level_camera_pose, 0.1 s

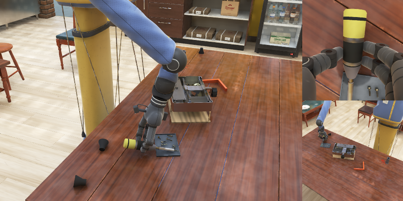R -26 705 920, -30 95 -11, -14 7 99, 31, tips 0 -27 176, 15 26 178, -15 26 177. Base. Camera 757, 0 48 87, 100 -1 0
R493676480470595489486507599031t500500500i500500500m500500500 B500500500

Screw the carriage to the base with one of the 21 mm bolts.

R494676480468595499489497599016t500520492i500483495m500484495
